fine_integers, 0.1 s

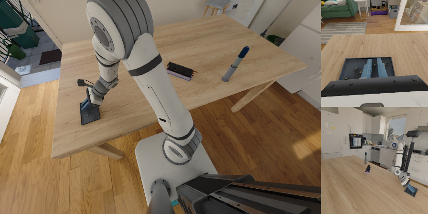R 426 411 785, -7 83 -56, 100 10 2, 14. Base. Camera -13 126 1307, 48 -18 -86, -35 -94 0
42564,41069,78522,-15301,-17051,-8380,1417,0,0,0

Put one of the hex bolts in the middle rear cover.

42572,41077,78303,-15332,-17067,-8337,1417,-4,0,0
